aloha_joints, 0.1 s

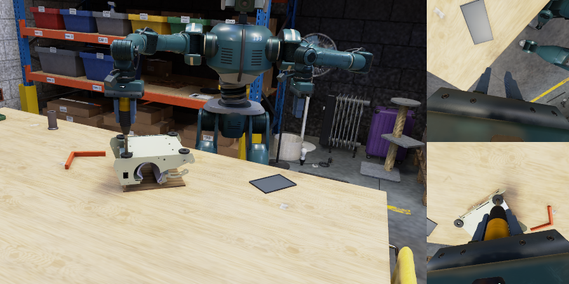R joints 96 32 -101 35 -80 89 2, 623 -387 249, 0 0 -100, -1 -100 0, 35. L joints 86 51 -83 115 -90 95 -22, 410 200 244, -1 0 -100, -100 -8 1, 30. Torso joints 421. Base. Camera 1680 -133 579, -94 2 -35, 0 100 6
[1.508, 0.888, -1.444, 2.002, -1.576, 1.661, -0.377, 0.27, 1.668, 0.566, -1.770, 0.610, -1.402, 1.547, 0.038, 0.32, 0.421, 0.000, 0.000, 0.000]

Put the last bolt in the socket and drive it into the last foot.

[1.507, 0.887, -1.444, 2.001, -1.576, 1.661, -0.377, 0.27, 1.662, 0.565, -1.772, 0.606, -1.403, 1.547, 0.035, 0.00, 0.421, 0.000, 0.000, 0.000]
